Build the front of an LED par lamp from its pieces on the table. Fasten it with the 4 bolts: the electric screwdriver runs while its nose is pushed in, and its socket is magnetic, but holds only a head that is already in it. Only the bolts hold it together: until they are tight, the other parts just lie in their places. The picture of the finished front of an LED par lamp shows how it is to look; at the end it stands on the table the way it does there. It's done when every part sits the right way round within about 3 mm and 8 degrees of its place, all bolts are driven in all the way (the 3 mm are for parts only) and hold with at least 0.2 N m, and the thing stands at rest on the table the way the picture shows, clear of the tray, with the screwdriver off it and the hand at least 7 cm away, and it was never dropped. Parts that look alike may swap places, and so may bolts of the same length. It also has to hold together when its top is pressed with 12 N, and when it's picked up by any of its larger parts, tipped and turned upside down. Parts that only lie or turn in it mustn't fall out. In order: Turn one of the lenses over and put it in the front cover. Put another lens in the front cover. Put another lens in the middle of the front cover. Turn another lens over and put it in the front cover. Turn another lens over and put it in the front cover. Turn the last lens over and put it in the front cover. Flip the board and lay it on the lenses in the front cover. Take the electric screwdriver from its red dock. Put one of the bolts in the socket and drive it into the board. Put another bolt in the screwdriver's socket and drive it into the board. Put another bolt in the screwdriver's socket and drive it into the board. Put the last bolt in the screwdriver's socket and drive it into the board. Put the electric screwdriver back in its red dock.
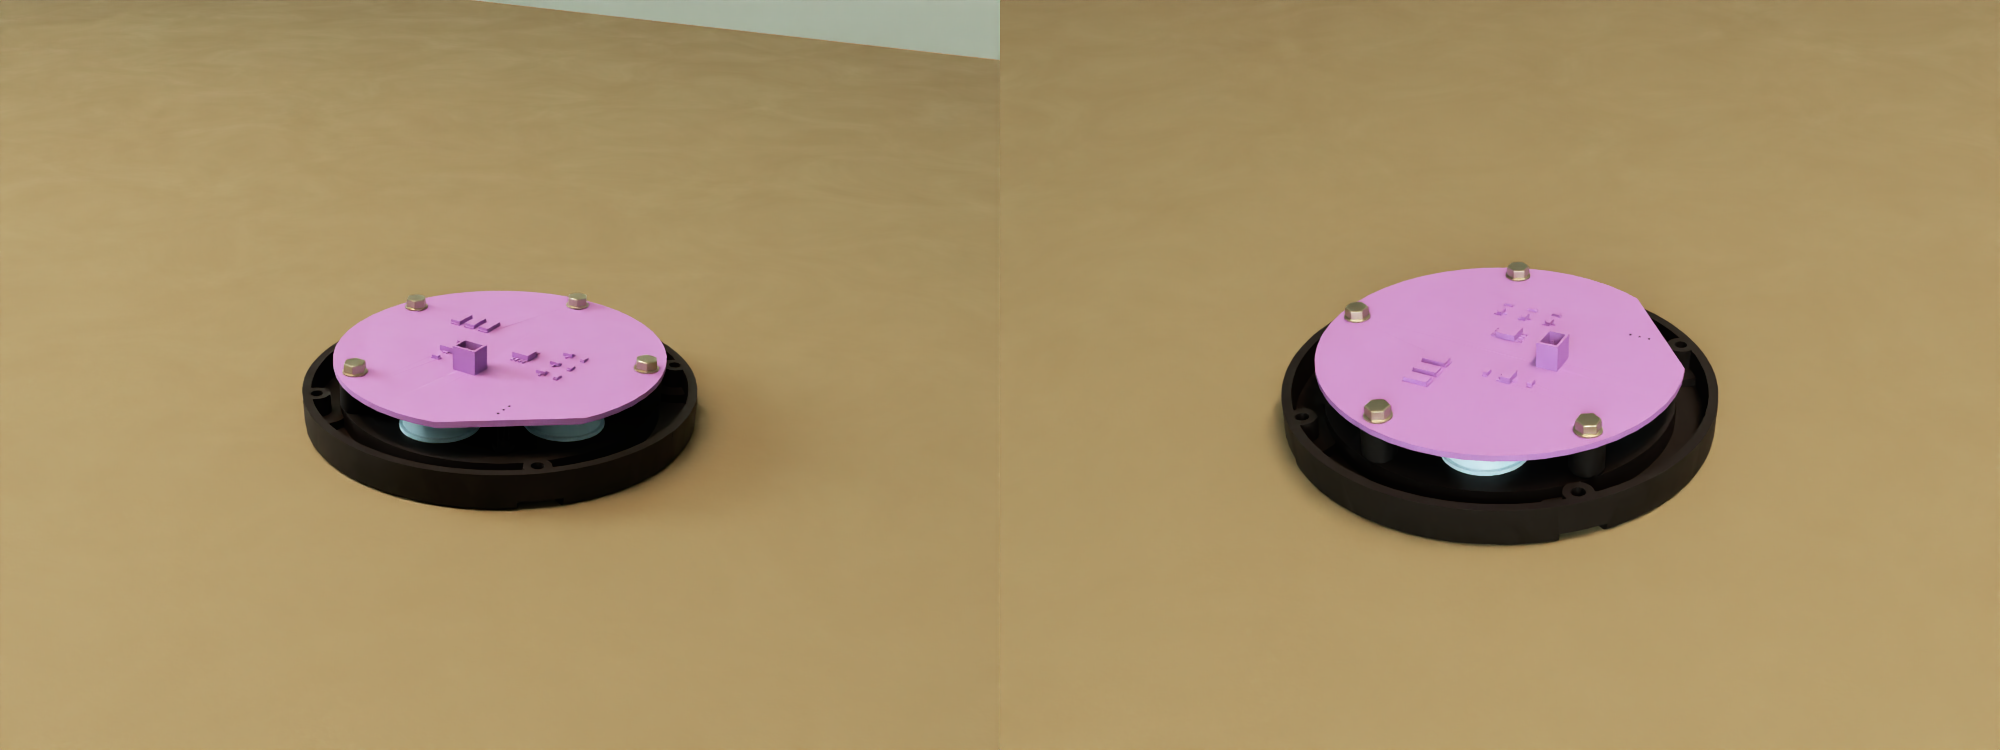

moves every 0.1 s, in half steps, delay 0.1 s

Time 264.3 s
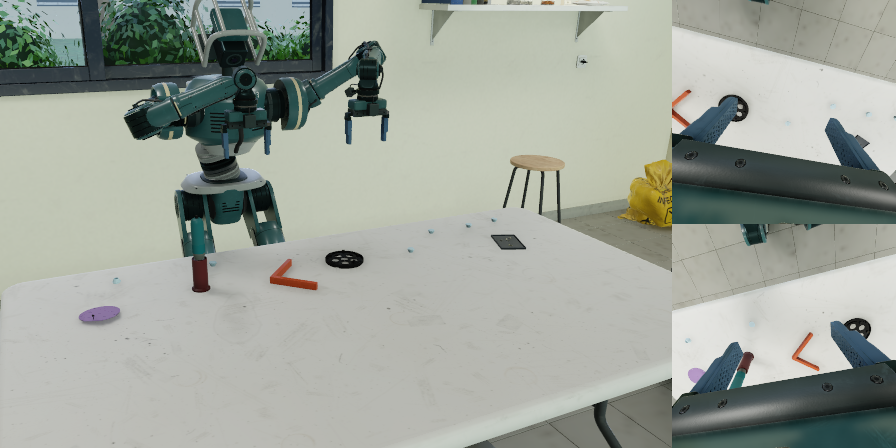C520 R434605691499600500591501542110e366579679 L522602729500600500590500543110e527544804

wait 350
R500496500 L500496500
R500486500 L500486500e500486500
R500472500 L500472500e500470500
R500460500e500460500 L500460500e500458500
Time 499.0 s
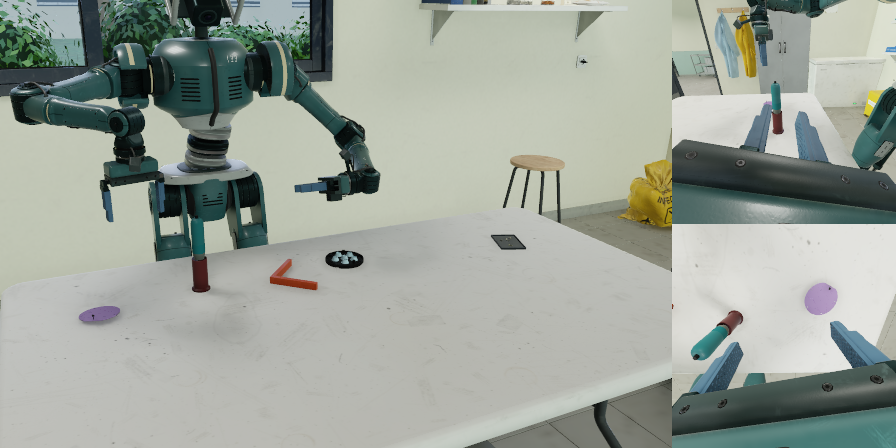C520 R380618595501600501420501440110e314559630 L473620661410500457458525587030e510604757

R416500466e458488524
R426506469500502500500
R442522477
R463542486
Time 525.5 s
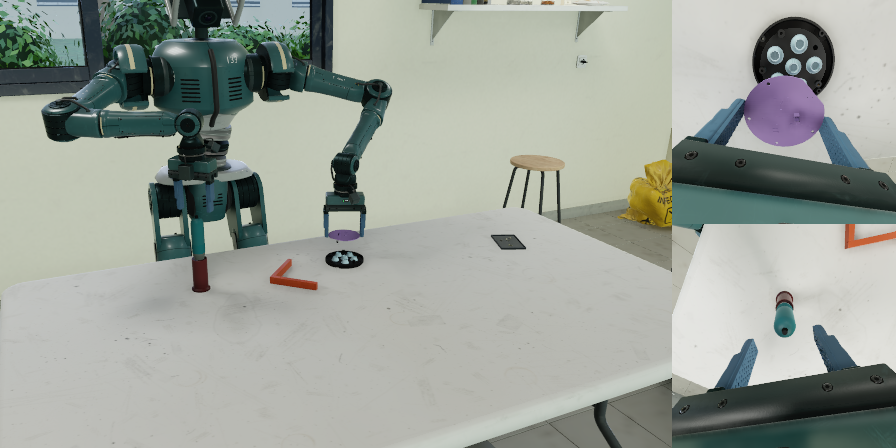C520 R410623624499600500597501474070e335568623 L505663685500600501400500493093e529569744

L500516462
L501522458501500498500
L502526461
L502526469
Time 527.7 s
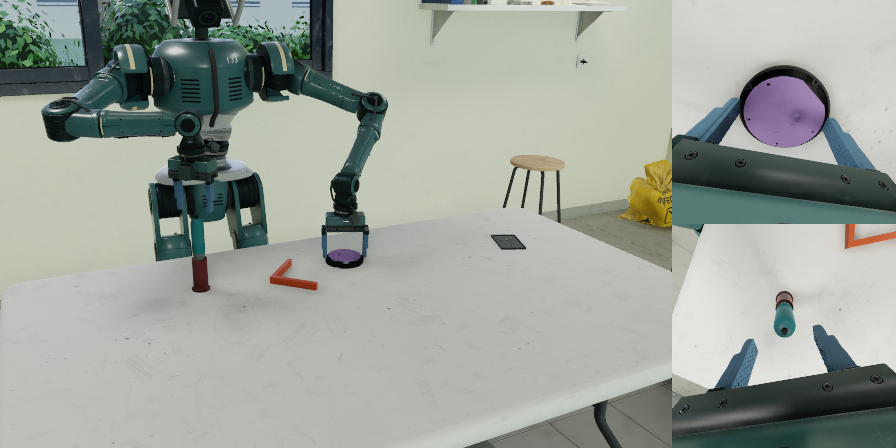C520 R410623623499600500597501474070e335568623 L506674673501600501400501493104e526577731

L499496502
L499488502
L500476500
L501466498
L501460498
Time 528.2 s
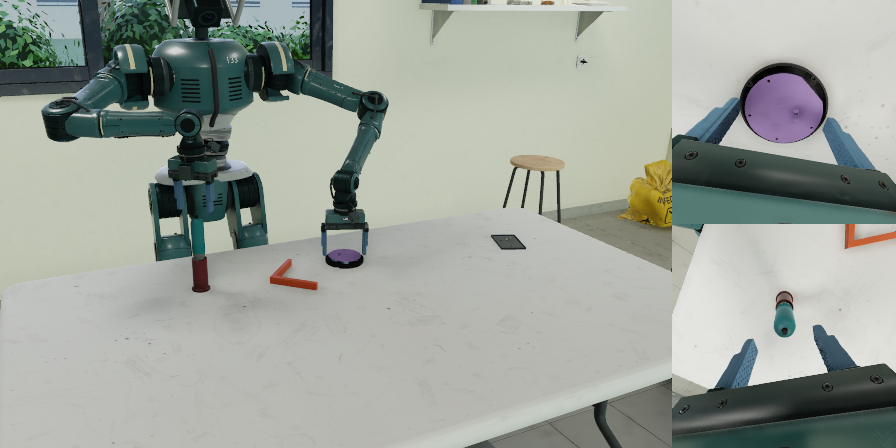C520 R410623623499600500597501474070e335568623 L505671674501600501400501493104e526576732

L500462500
L502470501
L500484500
L500494500
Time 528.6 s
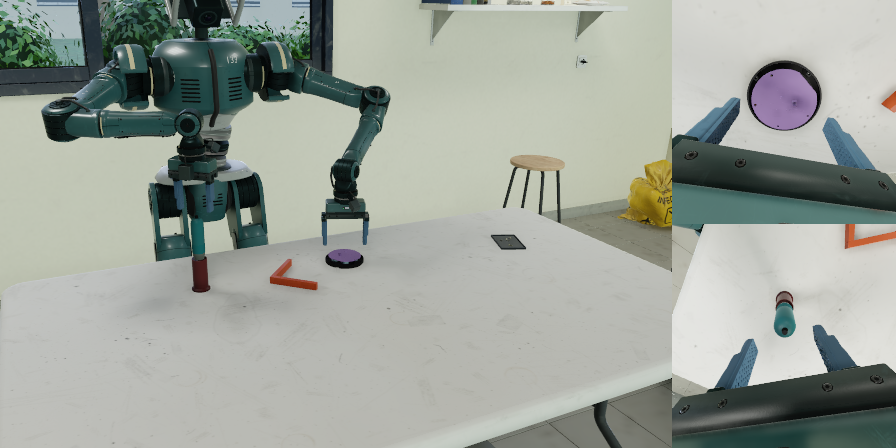C520 R410623623499600500597501474070e335568623 L506663674501600501400501493104e528572734

hold
hold
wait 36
R500506500
R500516500
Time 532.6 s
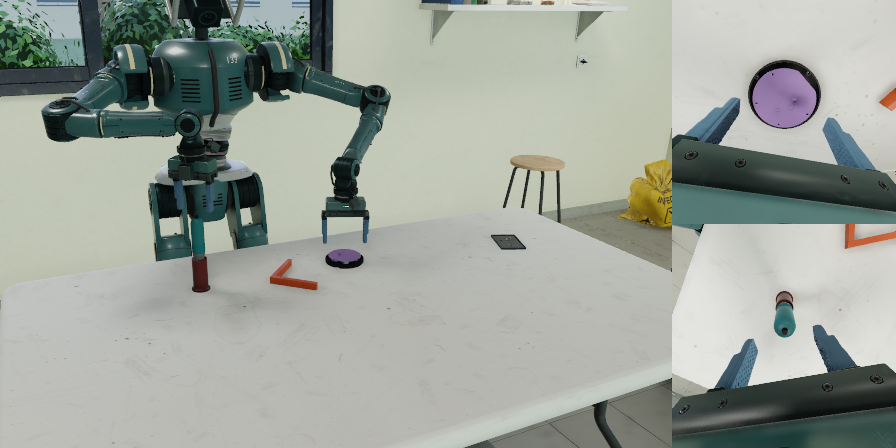C520 R410623623499600500597501474070e335568623 L506663674501600501400501493104e528572734

R500536500
R502554501
R502566501
R500574500
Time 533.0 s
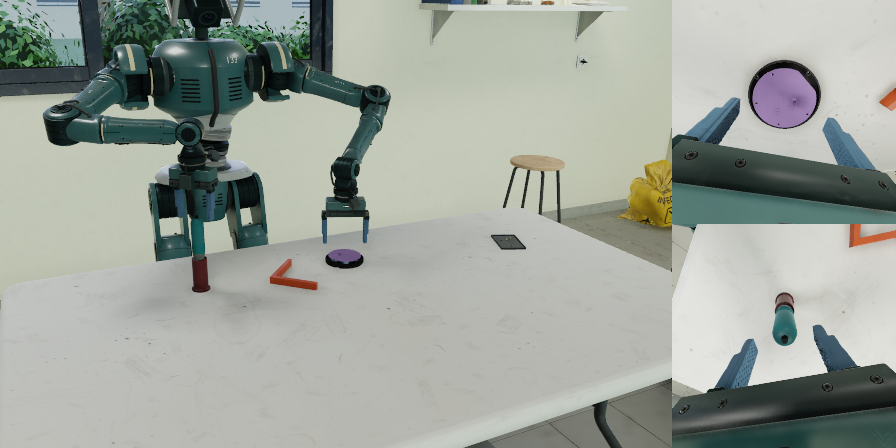C520 R410630623499600501597501474070e336571624 L506663674501600501400501493104e528572734

R500566500
R500552500
R500534500
R500518500500500500460
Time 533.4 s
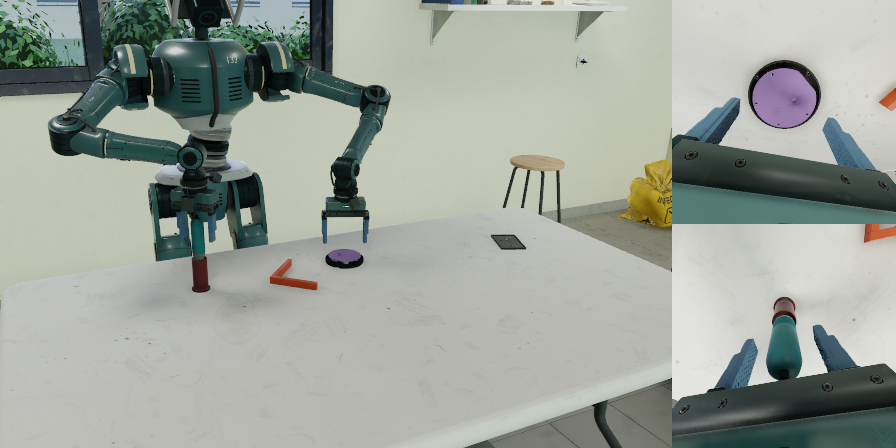C520 R410644623499600501597501474070e337577626 L506663674501600501400501493104e528572734

R500506500500500500460
R500500500500500500460
R500500500500500500460
R500500500500500500464
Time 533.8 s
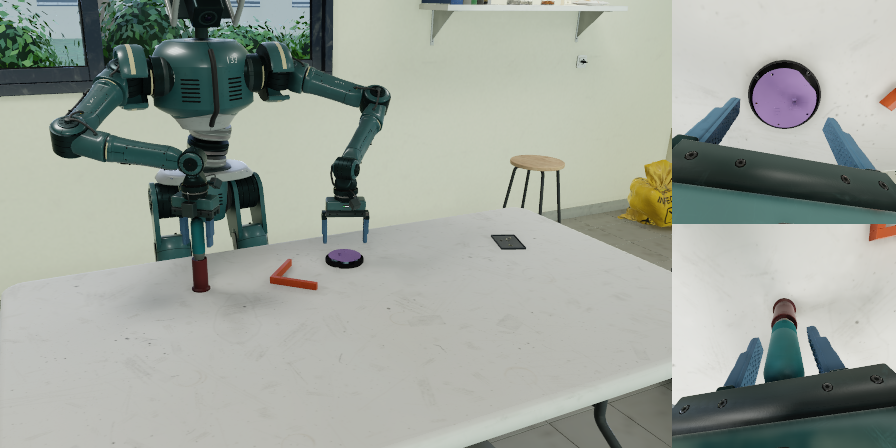C520 R410647624499600501597501474052e337578626 L506663674501600501400501493104e528572734

hold
hold
hold
hold
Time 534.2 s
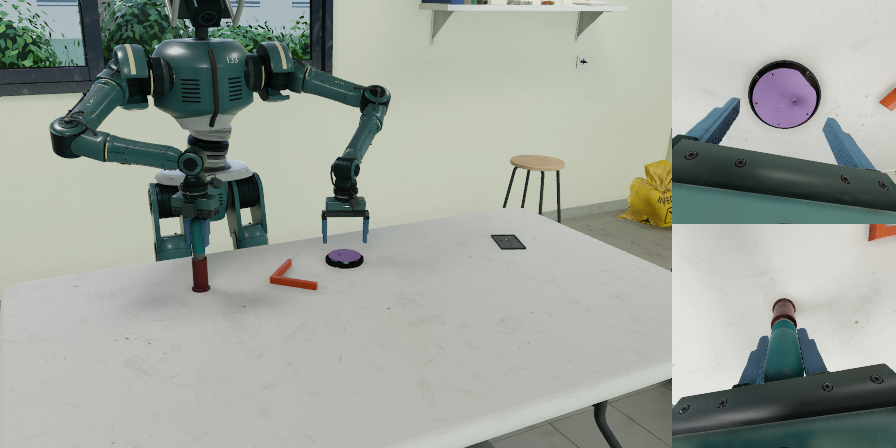C520 R410647623499600500597501474033e337578626 L506663674501600501400501493104e528572734

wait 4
Re499508504
hold
hold
hold
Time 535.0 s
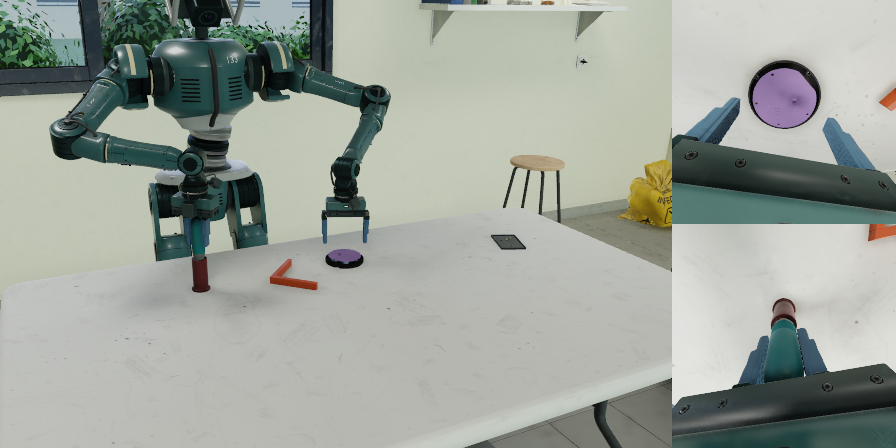C520 R410647623499600500597501474033e337579627 L506663674501600501400501493104e528572734

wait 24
R498496499
R498490499
R500474500
R503456499
R503436499
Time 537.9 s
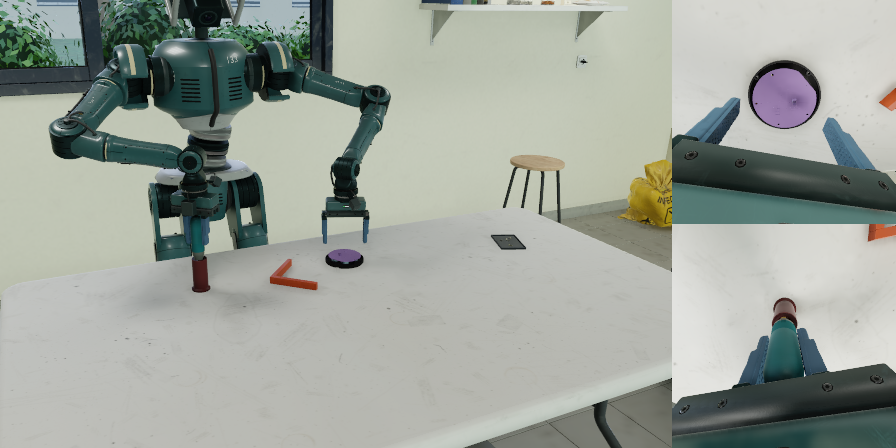C520 R410645624499600501597501474033e337578626 L506663673501600501400501493104e528572734

R501424498
R500416500
R501412504
R501412504
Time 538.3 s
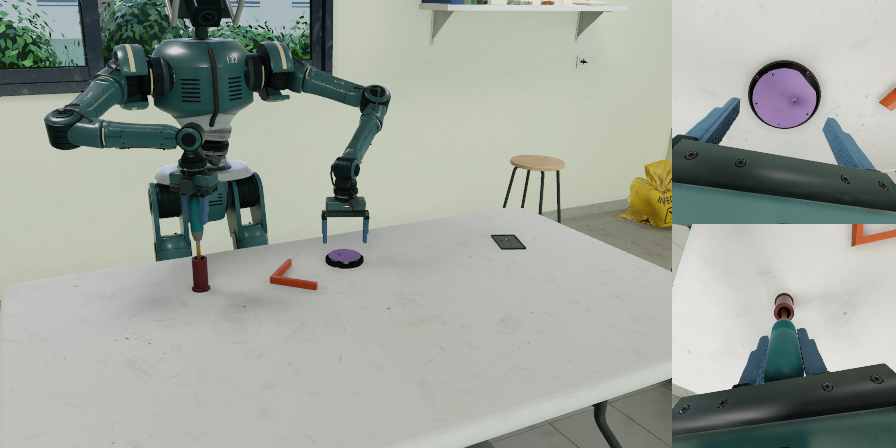C520 R410629623499600501597501474033e336572624 L506663673501600501400501493104e528572734

R499420502
R498438499
R499460497
R501480498
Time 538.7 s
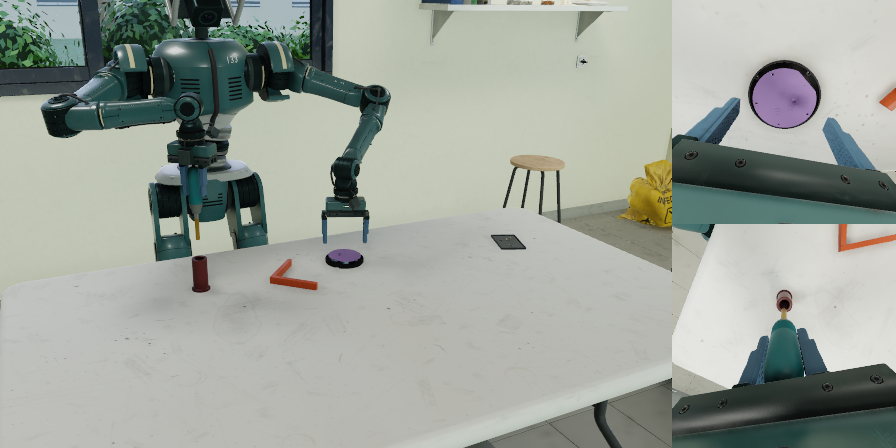C520 R410613624499600501597501474033e336565623 L506663674501600501400501493104e528572734

R502492501
hold
hold
hold
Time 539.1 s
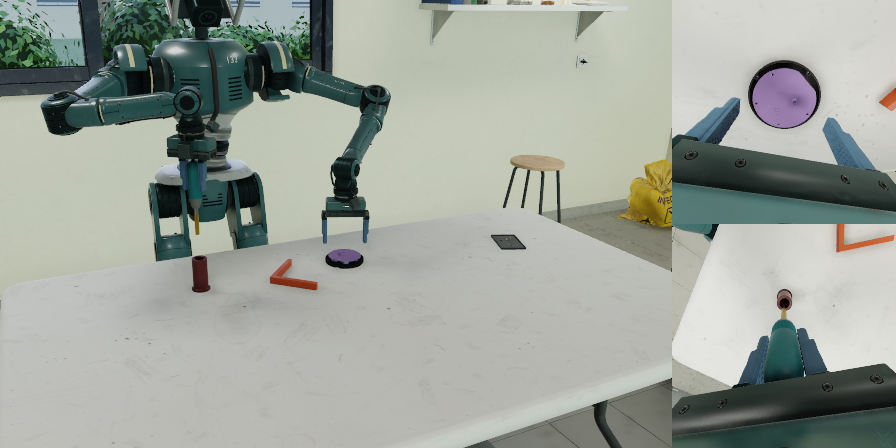C520 R410610624499600501597501474033e336564623 L506663673501600501400501493104e528572734

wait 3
B500503500
B500506500
B500509500
R500498500 B500512500
B500516500
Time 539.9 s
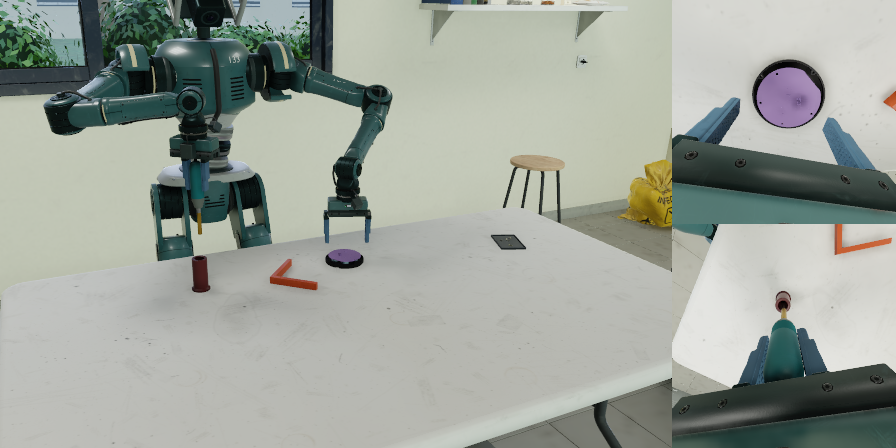C520 R412610625499600501597501474033e338564623 L508663674501600501400501493104e530572735

B500519500
B500521500
B500523499
B499526499
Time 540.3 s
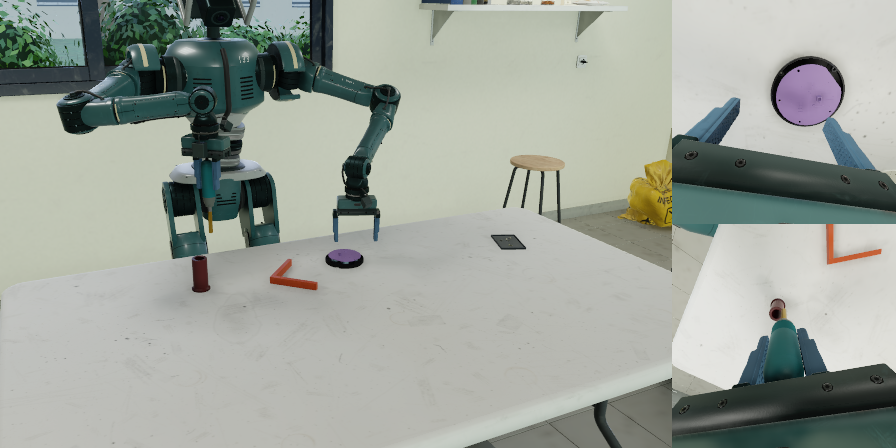C520 R419610628499600501597501474033e345564627 L515663678501600501400501493104e537572739

B499528500
B500531500
B500532500
B500534499
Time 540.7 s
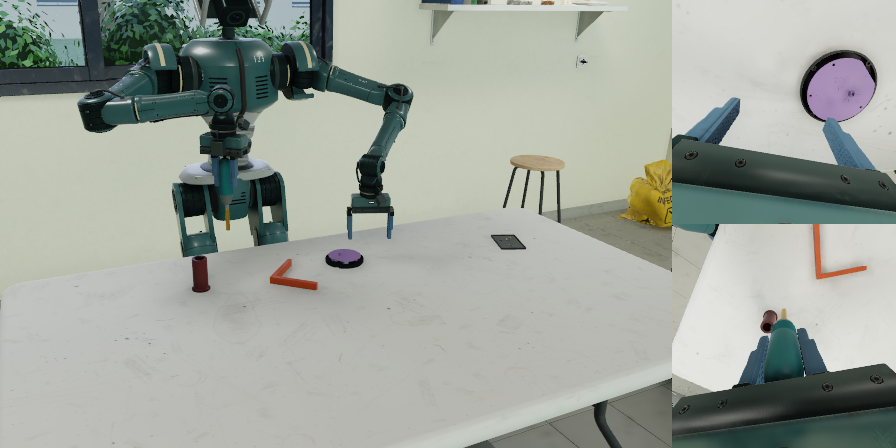C520 R430610633499600501597501474033e356564632 L525662683501600501400501493104e548572744

B500536499
B500537499
B499538500
B499538500
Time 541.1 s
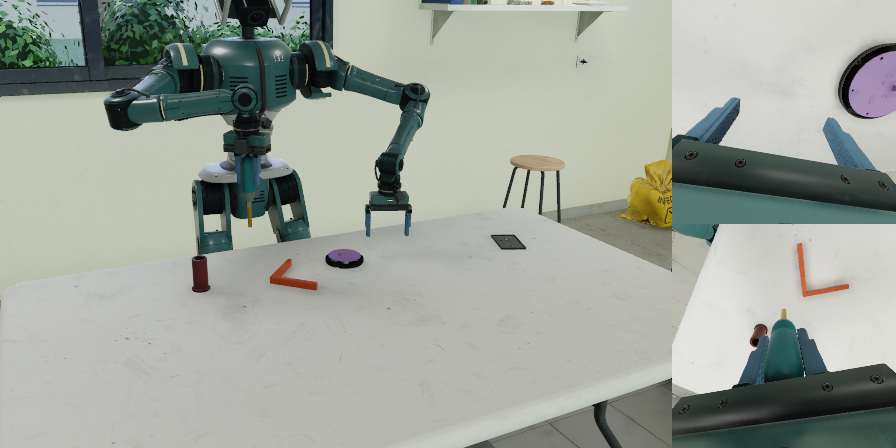C520 R444610640499600501596501474033e370564639 L539663689501600501400501494104e562572750

B500539500
B500539499
B500540499
B500539500
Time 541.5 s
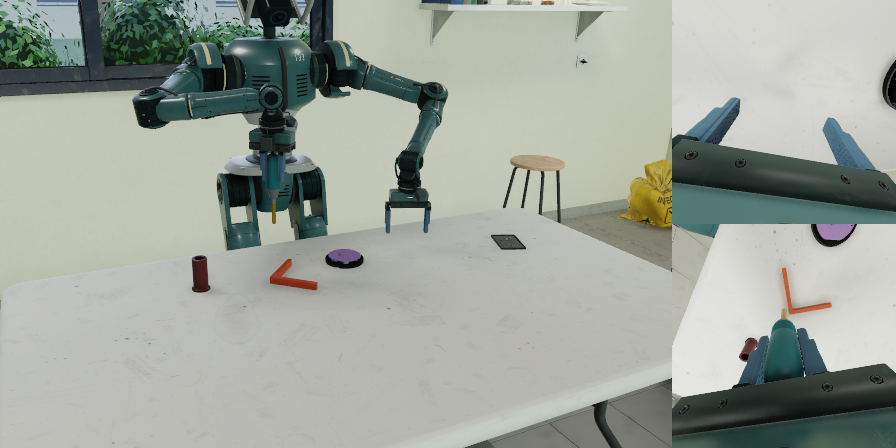C520 R459610647499600501596501474033e385564646 L555663696501600501400501494104e577572757

B500539500
B499538500
B499537499
B500536499
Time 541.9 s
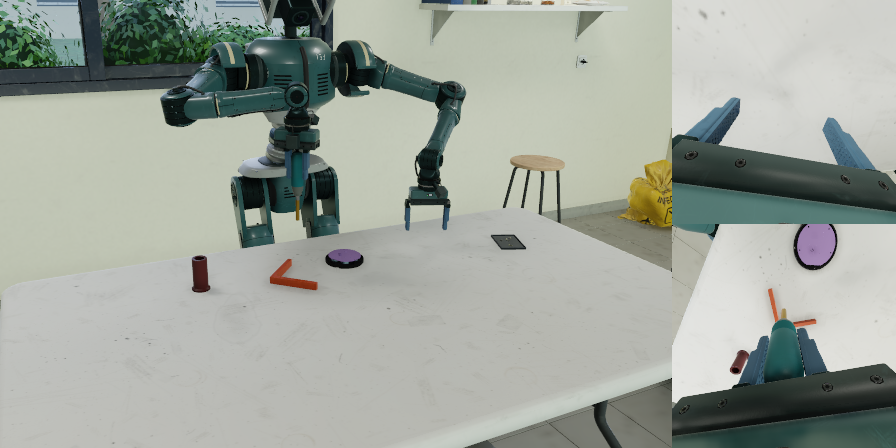C520 R474610654499600501596501474033e400564654 L570663703500600501400501494104e592572764

B500534500
B500533500
B500531500
B500529499
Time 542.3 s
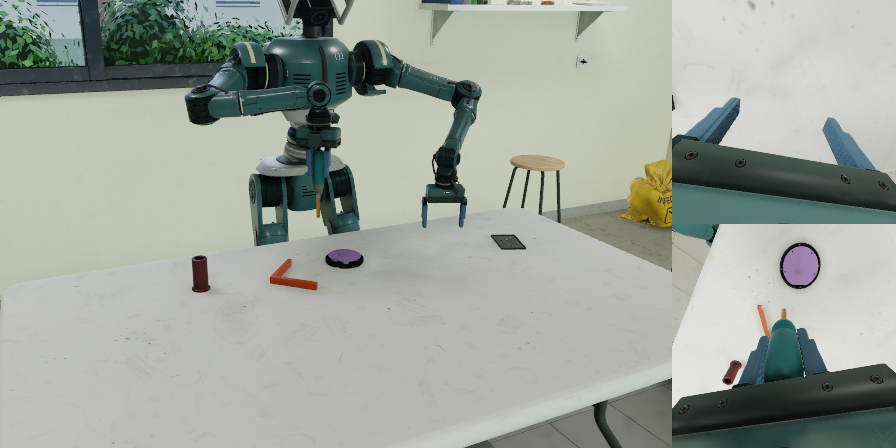C520 R488610661499600501596501474033e414564660 L583663710501600501400501494104e606572771

B499526499
B499524500
B500522500
B500519500
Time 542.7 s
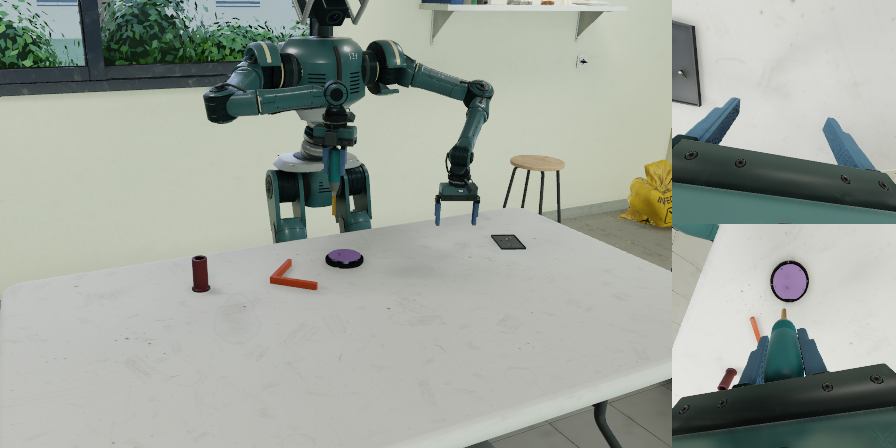C520 R498610666499600501596501473033e424564665 L594663715501600501400501494104e616572775

B500515500
B500512500
B500510500
B500507500
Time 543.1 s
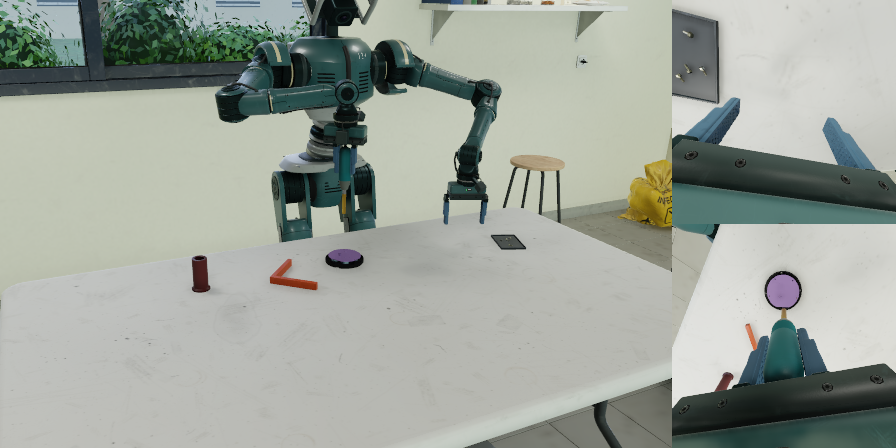C520 R504610669499600501596501473033e430564668 L600663718500600501400501494104e623572778

B500504500
hold
hold
hold
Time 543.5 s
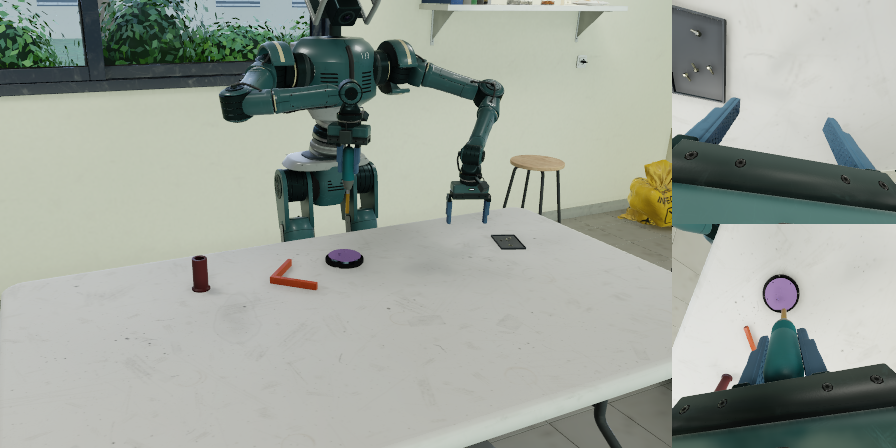C520 R506610669499600501596501473033e432564669 L602663719501600501400501494104e625572779

hold
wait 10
L504500499500500500506
L515498501
L532494500
